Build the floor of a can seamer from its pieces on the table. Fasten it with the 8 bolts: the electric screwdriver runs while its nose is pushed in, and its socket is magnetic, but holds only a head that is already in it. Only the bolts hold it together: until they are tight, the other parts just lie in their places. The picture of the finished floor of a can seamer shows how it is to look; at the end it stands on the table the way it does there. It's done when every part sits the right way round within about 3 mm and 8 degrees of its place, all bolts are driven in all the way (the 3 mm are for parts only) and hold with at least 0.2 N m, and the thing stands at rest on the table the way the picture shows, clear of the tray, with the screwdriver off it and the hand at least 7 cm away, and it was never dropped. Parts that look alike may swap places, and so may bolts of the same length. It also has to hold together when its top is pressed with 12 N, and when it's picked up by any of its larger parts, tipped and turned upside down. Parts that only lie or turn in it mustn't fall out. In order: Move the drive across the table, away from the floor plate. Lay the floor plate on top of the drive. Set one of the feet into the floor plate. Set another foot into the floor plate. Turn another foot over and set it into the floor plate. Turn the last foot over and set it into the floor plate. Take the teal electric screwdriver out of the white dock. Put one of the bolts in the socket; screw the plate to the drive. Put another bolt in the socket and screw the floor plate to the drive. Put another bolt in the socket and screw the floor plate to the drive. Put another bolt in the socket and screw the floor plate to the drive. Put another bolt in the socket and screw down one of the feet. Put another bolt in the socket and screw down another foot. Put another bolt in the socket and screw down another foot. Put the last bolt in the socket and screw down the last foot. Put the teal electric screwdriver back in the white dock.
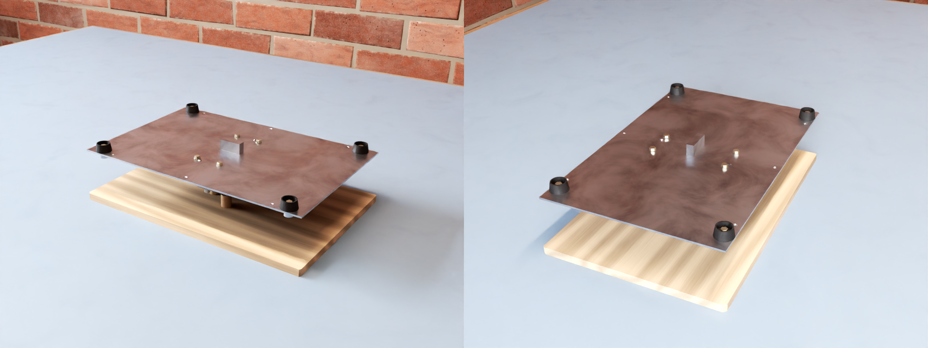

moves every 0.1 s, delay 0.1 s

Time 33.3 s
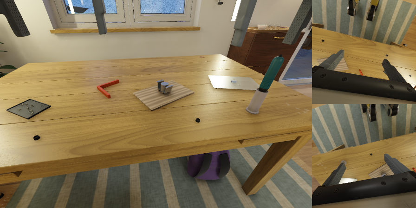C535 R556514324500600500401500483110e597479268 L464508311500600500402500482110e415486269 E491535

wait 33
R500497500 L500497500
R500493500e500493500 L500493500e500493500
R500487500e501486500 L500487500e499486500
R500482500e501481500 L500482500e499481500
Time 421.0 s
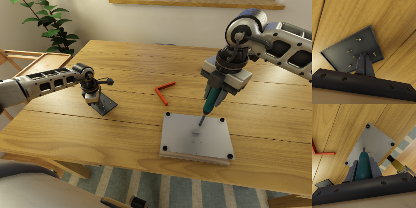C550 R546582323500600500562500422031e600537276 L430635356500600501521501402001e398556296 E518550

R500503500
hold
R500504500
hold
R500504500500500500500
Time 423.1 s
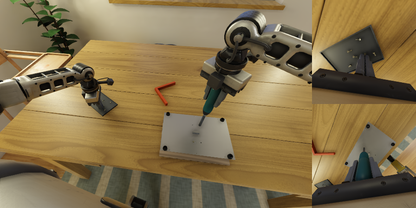C550 R546583323500600500562500422031e600538276 L430635356500600501521501402001e398557296 E518550

hold
hold
hold
hold
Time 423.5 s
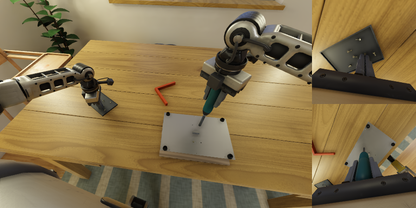C550 R546583323500600500562500422031e600538276 L430635356500600501521501402001e398557296 E518550

hold
R500505500
hold
hold
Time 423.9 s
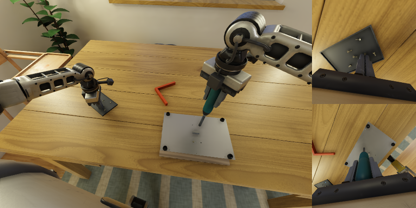C550 R546584323500600500562500422031e600538276 L430635356500600501521501402001e398557296 E518550

hold
hold
hold
hold
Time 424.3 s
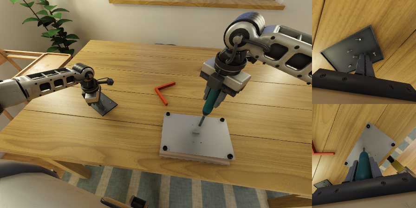C550 R546584323501600500562500422031e600538276 L430635356500600501521501402001e398557296 E518550

hold
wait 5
Re499509499
hold
hold
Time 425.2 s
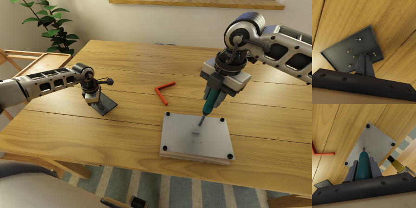C550 R546584323501600500562500422031e600540276 L430635356500600501521501402001e398557296 E518550

hold
hold
hold
hold
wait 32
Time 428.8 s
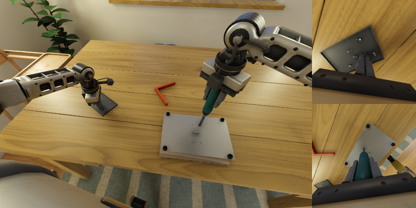C550 R546584323500600500562500422031e600540276 L430635356500600501521501402001e398557296 E518550

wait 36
R500503500 L500499500
R499498500 L500492500
R499493501 L503483500499501499500
R500488501500498502500 L517477497498505490500
R497479501501496504500 L532475492496510480500
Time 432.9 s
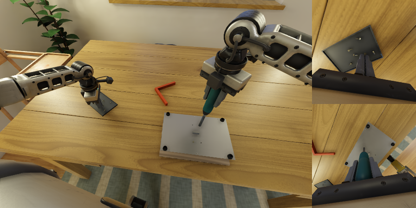C550 R546583323501600500562499422031e599539276 L430631356500600500520500402001e397555295 E518550

R488475502503492507500 L542477488495513474500
R477476505504487510500 L549478487496514470500
R464482511505485511500 L553478487497514468500
R454490515506485511500 L553478486499514467500
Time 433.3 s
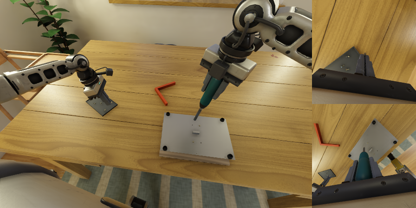C550 R541574324490599503571509430031e599537277 L448621352535593492501491400001e396554294 E518550

R448494518506484511500 L552479485501513467500
R448494517507485511500 L549481484501511469500
R450495514508486511500 L547489486501507479500
R454498511508487510500 L543498489501502491500
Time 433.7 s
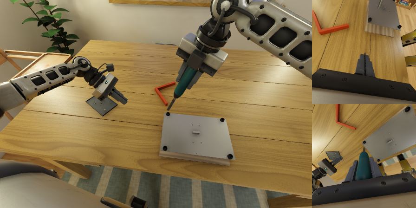C550 R517570332471595508583529452031e585538284 L473611345574565481477498403001e400562293 E518550

R467504509506490508500 L535502492500500498500
R480508505505493506500 L524503495
R491506502503496503500 L512503497
R497502500
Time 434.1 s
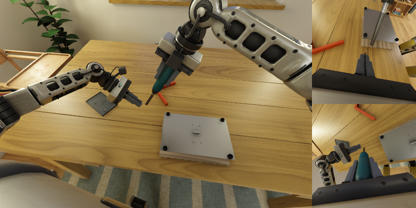C550 R505572335460591510585541466031e581541286 L485612343576562481476500403001e403565295 E518550

hold
hold
R500499500
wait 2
R501500500500500501500
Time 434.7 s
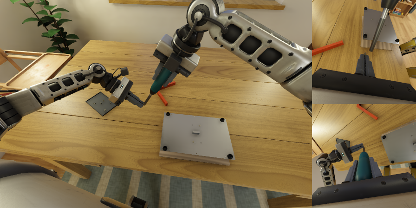C550 R504572335460591510585541467031e580542286 L486612342576562481476499403001e403565295 E518550

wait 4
R501499500
hold
hold
hold
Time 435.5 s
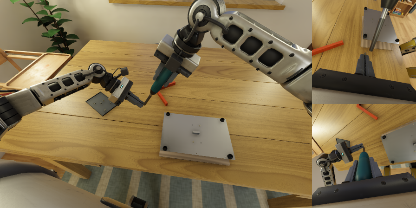C550 R504572335459591510585542467031e581542285 L486612342576562481476499403001e403565295 E518550

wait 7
R499500505502495499500
R498501510505488498500
R499501508511477497500
R501500504516465497500
